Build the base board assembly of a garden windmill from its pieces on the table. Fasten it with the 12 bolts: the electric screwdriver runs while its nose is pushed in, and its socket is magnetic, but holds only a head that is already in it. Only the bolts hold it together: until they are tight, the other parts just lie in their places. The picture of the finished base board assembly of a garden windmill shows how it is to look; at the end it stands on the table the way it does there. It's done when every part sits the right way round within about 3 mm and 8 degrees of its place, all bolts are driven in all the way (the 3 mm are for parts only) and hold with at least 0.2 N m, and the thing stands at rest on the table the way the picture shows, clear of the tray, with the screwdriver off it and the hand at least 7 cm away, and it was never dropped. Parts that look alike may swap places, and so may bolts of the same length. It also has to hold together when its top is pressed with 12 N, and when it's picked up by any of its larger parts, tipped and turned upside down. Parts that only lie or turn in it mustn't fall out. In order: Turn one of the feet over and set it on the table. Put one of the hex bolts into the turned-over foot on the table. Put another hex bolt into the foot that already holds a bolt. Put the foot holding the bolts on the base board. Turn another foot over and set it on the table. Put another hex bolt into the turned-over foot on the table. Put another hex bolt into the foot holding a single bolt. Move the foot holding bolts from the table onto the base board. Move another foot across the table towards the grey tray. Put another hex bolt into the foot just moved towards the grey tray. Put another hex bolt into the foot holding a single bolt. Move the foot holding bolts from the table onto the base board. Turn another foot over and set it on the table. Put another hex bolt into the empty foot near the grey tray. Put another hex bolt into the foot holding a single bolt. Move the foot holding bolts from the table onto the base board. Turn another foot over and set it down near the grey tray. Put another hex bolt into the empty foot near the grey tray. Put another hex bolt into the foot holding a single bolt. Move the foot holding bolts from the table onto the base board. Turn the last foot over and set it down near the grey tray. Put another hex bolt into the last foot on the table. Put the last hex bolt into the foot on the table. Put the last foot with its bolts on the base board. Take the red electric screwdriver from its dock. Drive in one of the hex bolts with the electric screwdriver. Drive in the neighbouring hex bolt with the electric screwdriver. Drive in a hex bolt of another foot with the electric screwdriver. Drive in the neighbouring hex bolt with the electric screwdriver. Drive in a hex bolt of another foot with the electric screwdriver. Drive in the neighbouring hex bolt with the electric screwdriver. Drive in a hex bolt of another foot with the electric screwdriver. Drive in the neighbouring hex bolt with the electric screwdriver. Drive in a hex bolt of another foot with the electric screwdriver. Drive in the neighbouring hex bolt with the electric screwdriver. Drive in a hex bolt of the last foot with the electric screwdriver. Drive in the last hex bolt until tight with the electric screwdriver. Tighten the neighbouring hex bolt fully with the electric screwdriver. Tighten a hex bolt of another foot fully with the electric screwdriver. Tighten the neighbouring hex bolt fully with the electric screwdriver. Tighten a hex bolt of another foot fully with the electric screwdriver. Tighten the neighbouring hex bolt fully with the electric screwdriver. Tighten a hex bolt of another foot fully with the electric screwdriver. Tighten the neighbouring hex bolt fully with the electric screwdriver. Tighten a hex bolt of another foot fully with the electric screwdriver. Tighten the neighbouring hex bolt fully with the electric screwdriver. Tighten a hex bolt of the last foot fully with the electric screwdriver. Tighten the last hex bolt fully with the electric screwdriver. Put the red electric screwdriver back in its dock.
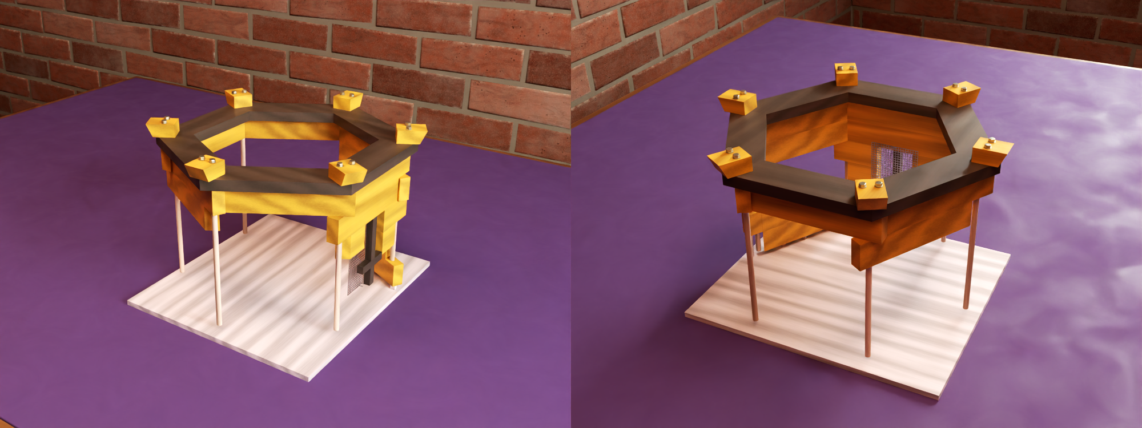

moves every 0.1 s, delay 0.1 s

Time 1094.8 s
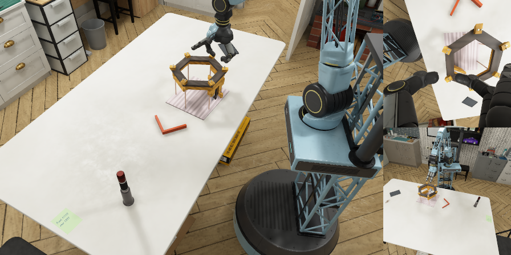C547 R531701552496600503424495565034t500470658i530625657m500527660r470623658e613567494

hold
hold
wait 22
R500497499
R499490498
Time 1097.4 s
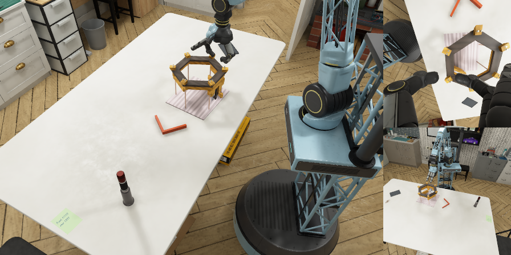C547 R531701551496600503424495565034t500470658i530625657m500527660r470623658e613567494

R494487491
R485488479
R477493467500499500500
R472498459500498499500
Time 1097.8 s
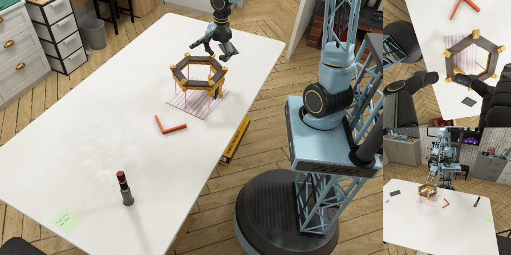C547 R527696545496600503424495565034t500470658i530625657m500527660r470623658e612566489

R470503455500498499500
R468507453499498500500
R469507454499497500500
R470506456499497500500
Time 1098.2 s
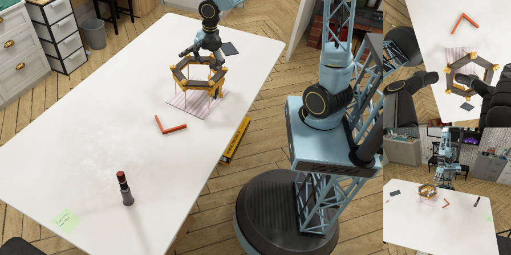C547 R514698527497600503423496563034t500470658i530625657m500527660r470623658e607567490

R469506456499497500500
R468506456499497500500e479507509
R468507456499497500500
R468507456499497501500
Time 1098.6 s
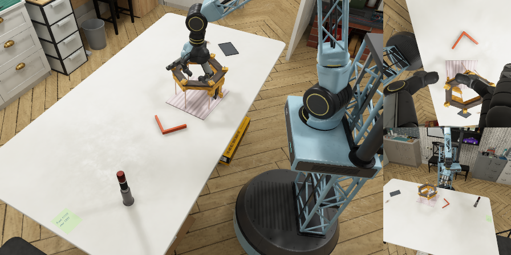C547 R502700510498600502420497560034t500470658i530625657m500527660r470623658e600569491

R469507454499496500500
R468506453500496500500
R468507454499497500500
R468508454499497500500e468513502
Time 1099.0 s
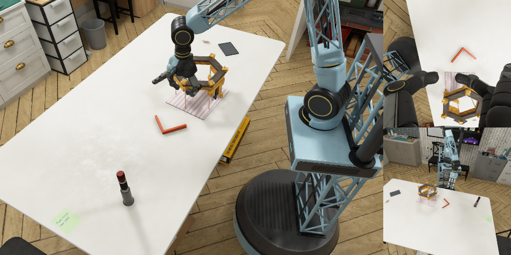C547 R487703489498600502417498555034t500470658i530625657m500527660r470623658e585574493

R469508455499497500500
R469507457500496501500
R469506457500496501500
R470506456499497500500
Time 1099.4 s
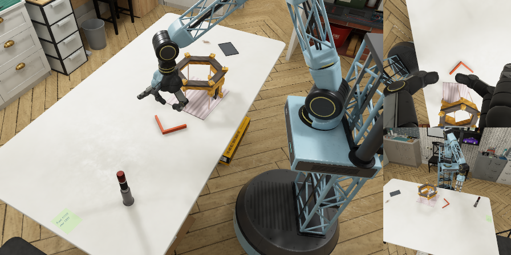C547 R475706473499600501415498552034t500470658i530625657m500527660r470623658e574579493

R470507456499497500500e466519492
R469507455499497500500
R468506455499497500500
R466507456500497501500
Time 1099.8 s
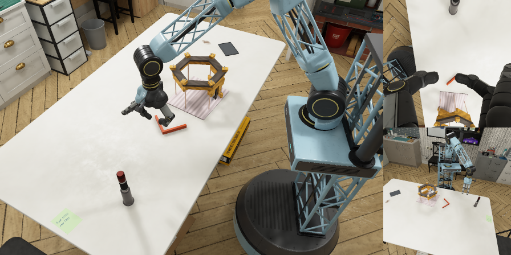C547 R462709454500600500412500548034t500470658i530625657m500527660r470623658e559587489

R467508456500497501500
R468508455e466527481
R469509456499498500500
R469511456499497500500
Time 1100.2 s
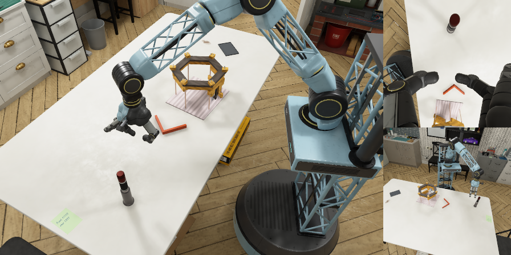C547 R448712436500600500411500545034t500470658i530625657m500527660r470623658e544598481

R471511457
R475512461500499501500
R483513473500499501500
R491514485
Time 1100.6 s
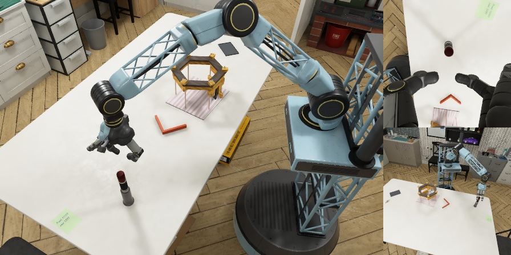C547 R434717417501600500409501542034t500470658i530625657m500527660r470623658e530613468

R497510494
R499505499
hold
hold
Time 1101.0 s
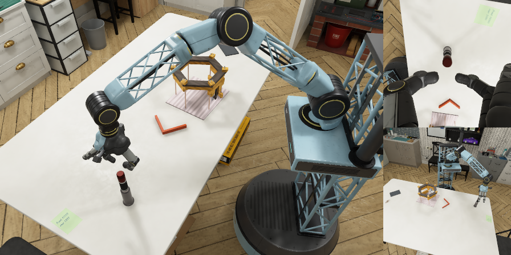C547 R433721414500600500409501542034t500470658i530625657m500527660r470623658e529615467

hold
hold
Rt500494507i500496503m500506506
Rt500479517i500486511m500524517
Rt500456520i500475516m500547519
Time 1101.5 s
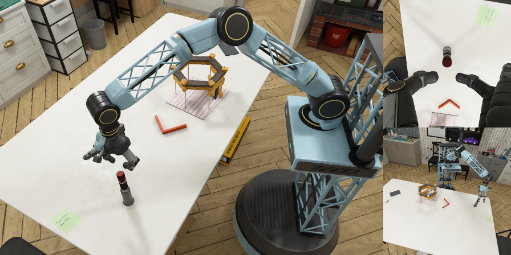C547 R433721414500600500409500542040t500467661i530622660m500531664r470623658e529614467

Rt500447512i500472516m500552511
Rt500457502i500479511m500534502
Rt500476497m500516498
Rt500490497m500508498
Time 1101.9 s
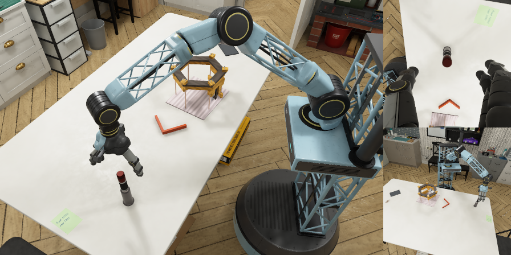C547 R433721414500600500409500542150t500411677i530592677m500585679r470623658e529614467

Rt500496499
hold
hold
hold
hold
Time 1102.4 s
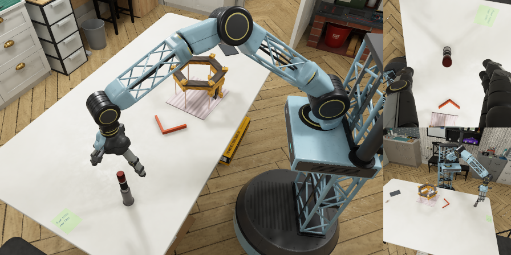C547 R433721414500600500409500542152t500407676i530591678m500590678r470623658e529614467

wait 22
Rt500502500i500498500m500498500
R500506501t500505500i500494500m500495500
R500514501t500508500i500491500m500492500
R500526500t500510500i500490500m500490500e492511502
R499534499t500511500i500490500m500490500
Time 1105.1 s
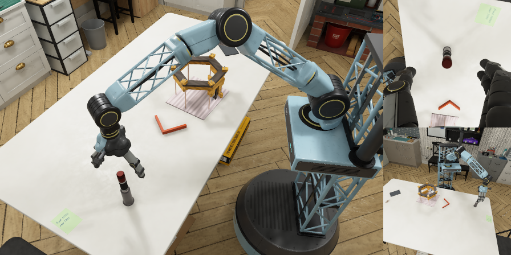C547 R433726414500600500409500542143t500415676i530581678m500581678r470623658e527617467

R499539499t500509500i500490500m500489500
R500540499t500507500i500490500m500489500
R501534500t500506500i500489500m500489500
R501526500500500501500t500506499i500489500m500489500
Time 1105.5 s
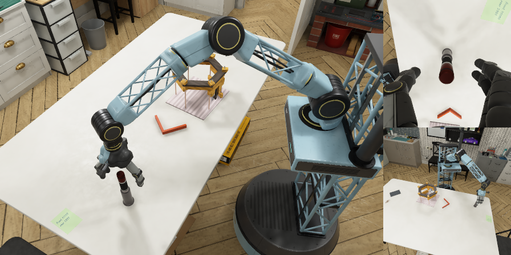C547 R433741414501600500409501542122t500424677i530570678m500569678r470623658e523622467

R501518500t500507499i500489500m500489500
R501515499t500508499i500489500m500489500
R500511500t500509500i500489500m500489500
R499508500t500509500i500489500m500489500e497505502
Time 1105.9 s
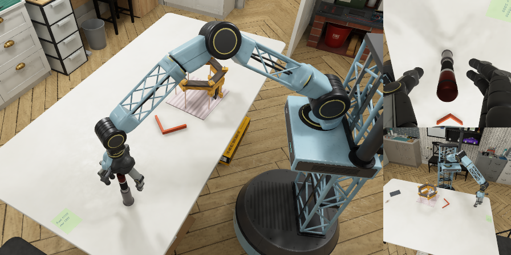C547 R433749414500600500409500542101t500432676i530557678m500556678r470623658e521626466

R500505501t500510500i500488500m500488500
R500504501t500510500i500488500m500488500
R500503500t500510500i500488500m500488500
R500502500t500510500i500495500m500495500
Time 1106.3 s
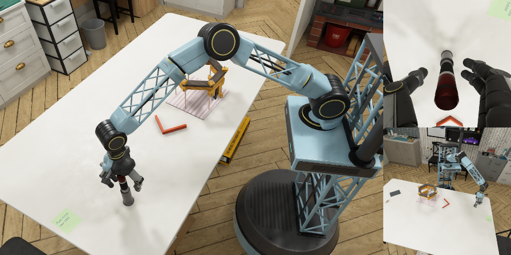C547 R433751414500600500409500542076t500443676i530543678m500542678r470623658e520627466

Rt500510500i500495500m500495500
Rt500511500i500495500m500496500
R500500500t500511500
Rt500503500i500499500m500499500
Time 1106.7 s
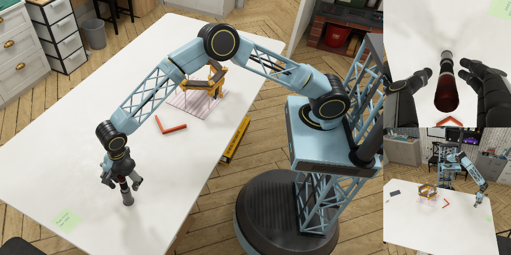C547 R433752414500600500409500542059t500454676i530536678m500536678r470623658e520627466

Rt500507499i500493499m500492499r500500499
Rt500513497i500487497m500486497r500496503
Rt500522494i500481495m500480495r500494505
Rt500525493i500479494m500479494r500494505
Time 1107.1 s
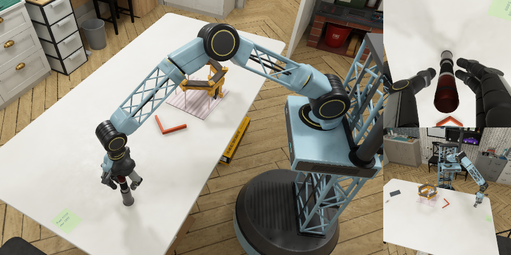C547 R433752414500600500409500542038t500464675i530527677m500526677r470618663e520627466

Rt500521493i500483495m500483495r500495504
Rt500516495i500487497m500485496r500495503
Rt500515496m500482495r500496503
Ri500491498m500481494r500497502
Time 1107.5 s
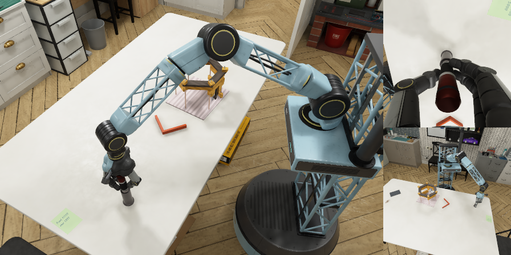C547 R432752414500600500409500542018t500477672i530512673m500519676r470610669e520627466

Rt500517494i500490497m500480493r500496503
Ri500490497m500480493r500498501
Rt500518494i500490497m500480493
Rm500479492
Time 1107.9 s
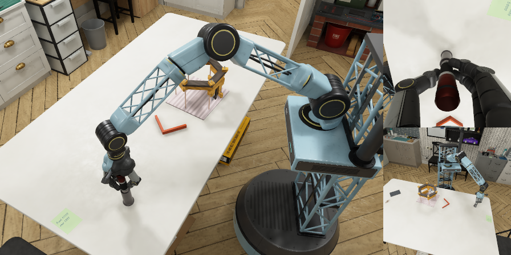C547 R432751414500600500409500542018t500477673i530511675m500518677r470607671e520627466

R501500500t500519493i500489496r500497501
R501495500m500478492r500496502
R501488500i500488496r500495503
R501478500t500520492m500478491r500494503
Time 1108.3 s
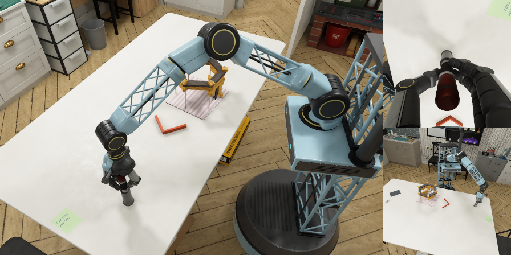C547 R433750414500600500409500542018t500477674i530511675m500518678r470603672e521626466

R500469500i500488495
R500460501
R500456501m500478490r500497501e511483504
R500458500r500497501
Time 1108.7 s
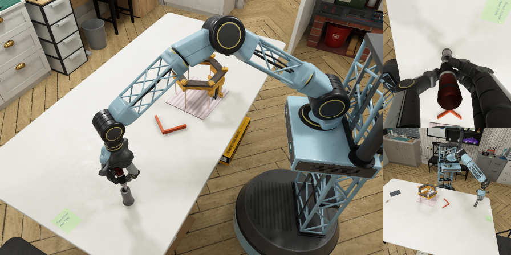C547 R433737414499600500409500542018t500477674i530511676m500517678r470598675e524621467

R499467499r500497501
R499476499t500520493
R500484499
R501491500m500477490
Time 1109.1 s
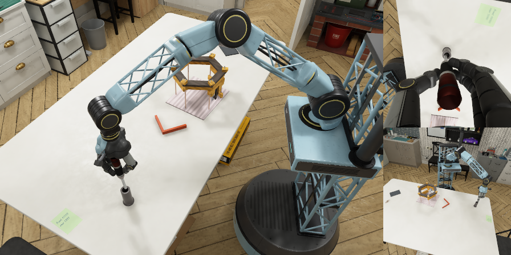C547 R433724414500600500409500542018t500477674i530511676m500517678r470595676e528615467

hold
Rt500520492
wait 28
R501497502
R502493505
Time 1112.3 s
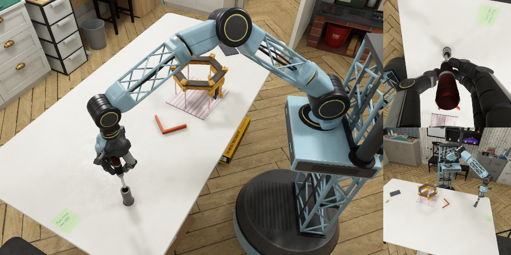C547 R433723414500600500409500542018t500477674i530511676m500517678r470595676e528615467

R505489511t500519492
R509487521m500476489
R513487531e515482523
R518487540
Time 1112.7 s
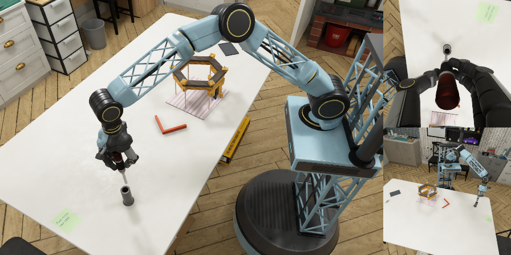C547 R435720418500600500409500542017t500476674i530511676m500517678r470595676e531611470

R520487545
R521488546
R521489546
R521490548e525481526
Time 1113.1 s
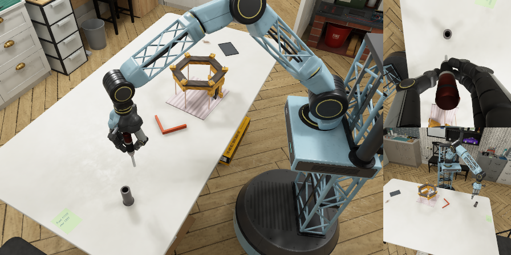C547 R443715436499600500409499542017t500476674i530511676m500517678r470595676e540602481

R521490549500500500500
R521491550
R521490549e526483522
R521489548
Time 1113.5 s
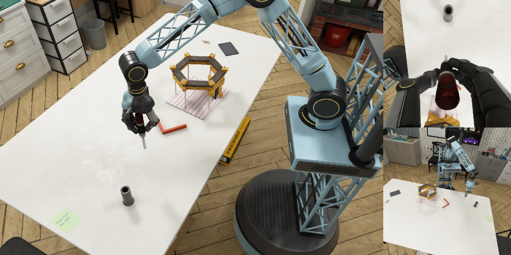C547 R452712456499600500409499542017t500476674i530511676m500517678r470595676e552593491

R521489548
R521490548
R520490548i500489495e526489517
R520489549501500500500
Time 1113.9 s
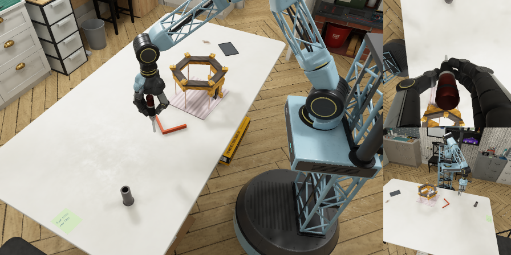C547 R461708476499600500409499542017t500476674i530511676m500517678r470595676e563587498

R520490548
R520490547
R521492548500501500500e523493514
R520491549
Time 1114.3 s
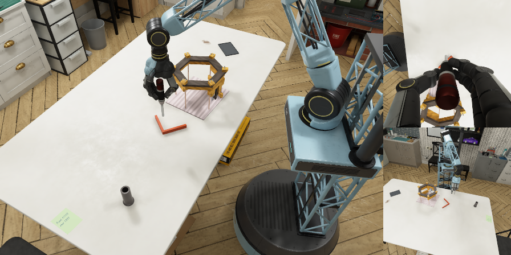C547 R470704496498600500409498541017t500476674i530511676m500517678r470595676e574582503

R520491548500500500500
R518491547
R519491547
R520490549e518497512
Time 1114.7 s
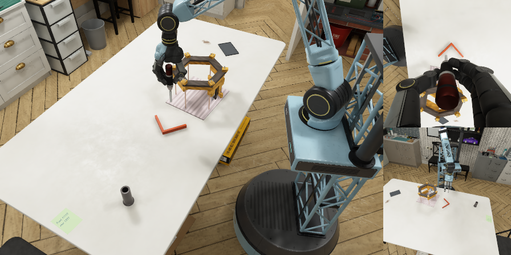C547 R478700516497600500409498542017t500477674i530511676m500517678r470595676e583580508

R521490549
R521491549
R521493546
R519494540
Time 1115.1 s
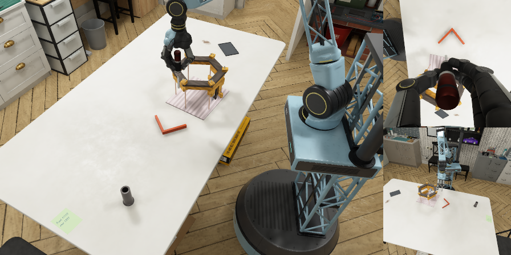C547 R487697537498600500409498542017t500477674i530511676m500517678r470595676e591579513

R516497532
R510501521
R505504512
R502502505
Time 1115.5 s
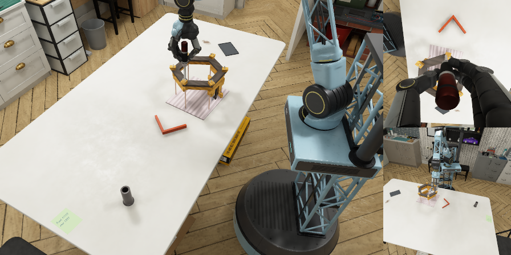C547 R494696551498600500409498542017t500477674i530511676m500517678r470595676e595579516

hold
hold
R500499499
hold
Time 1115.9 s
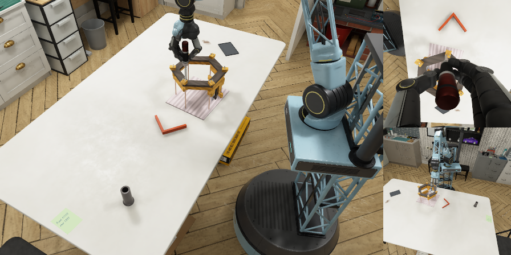C547 R494696552498600500409498542017t500477674i530511676m500517678r470595676e595579516

hold
hold
R500499500500500501500
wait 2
R499501499m500476488
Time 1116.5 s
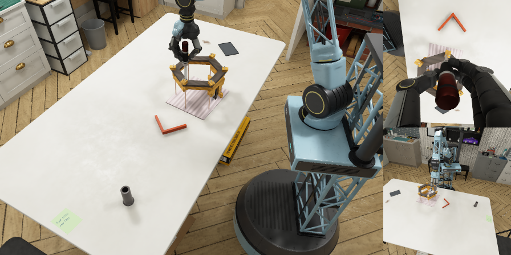C547 R494696552497600501409497542017t500477674i530511676m500517678r470595676e595579516

R499502499
R499502500t500519493e499502504
R499502500
hold
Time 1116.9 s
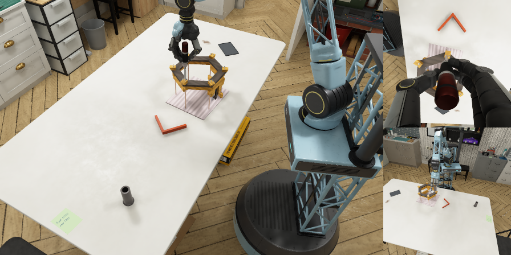C547 R494697552497600500409497542017t500476674i530510675m500517677r470595676e595579516

hold
R501500499
Ri500490496
R500500500
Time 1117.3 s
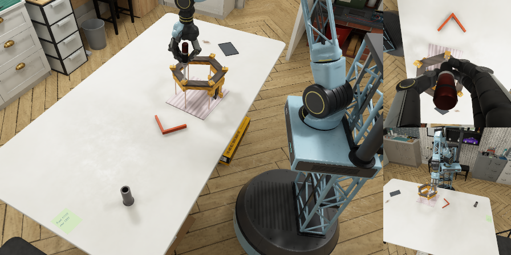C547 R494698552497600500409497542017t500476675i530510675m500516677r470595676e595579517

hold
R500500500
R501501500
hold
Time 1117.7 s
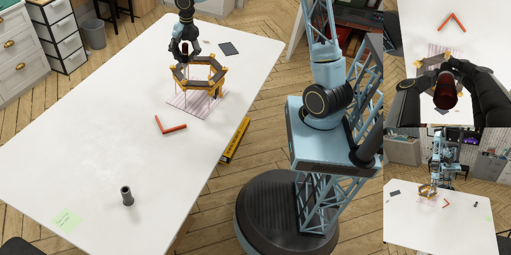C547 R494698552497600501409497542017t500476675i530510675m500516677r470595676e594579517

R500501500
hold
R500501500
hold
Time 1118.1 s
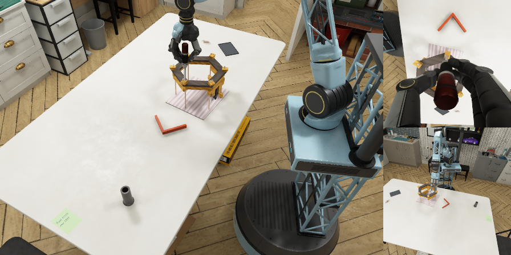C547 R494699552497600500409497542017t500476675i530510675m500516677r470595676e594579517

hold
hold
hold
hold
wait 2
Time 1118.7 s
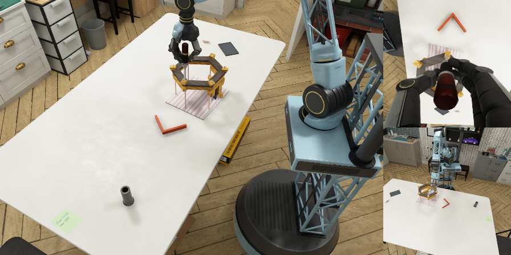C547 R494699552497600500409497542017t500476675i530510675m500516677r470595676e594579517

hold
hold
R500500500
hold
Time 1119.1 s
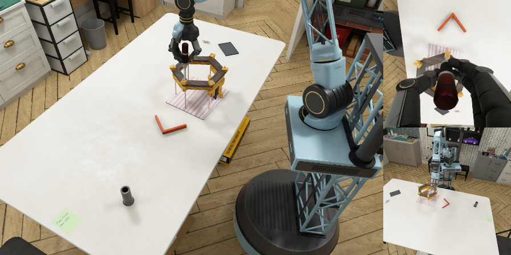C547 R494698552497600500409497542017t500476675i530510675m500516677r470595676e594579517

R500499500t500520492
hold
R500498500
R500497500
